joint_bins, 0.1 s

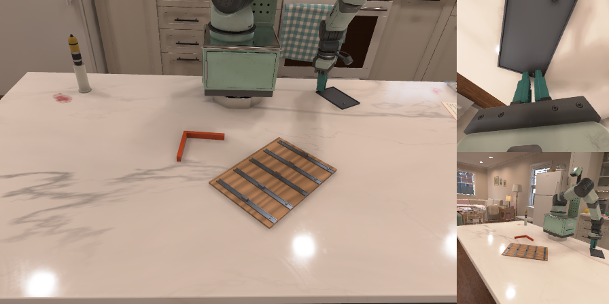R joints -58 70 47 124 -100 46 -57, -54 342 23, 3 5 -100, 84 -54 0, 13. Camera 1155 -93 649, -78 5 -62, 3 100 4

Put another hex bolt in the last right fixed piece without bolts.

129 128 128 126 133 126 115 35
